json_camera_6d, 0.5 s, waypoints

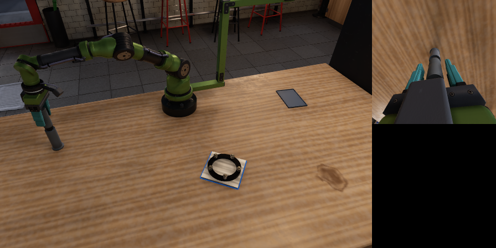R -538 -24 1010, -9 76 64, -5 -65 76, 56. Camera 782, -2 -76 -65
{"arm": {"position": [-0.538, -0.024, 1.010], "rotation": [-0.994, -0.035, -0.100, -0.053, -0.649, 0.759], "gripper": 0.056}}

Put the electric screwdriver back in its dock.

{"arm": {"position": [-0.539, -0.082, 0.961], "rotation": [-0.994, -0.035, -0.099, -0.053, -0.649, 0.759], "gripper": 0.056}}
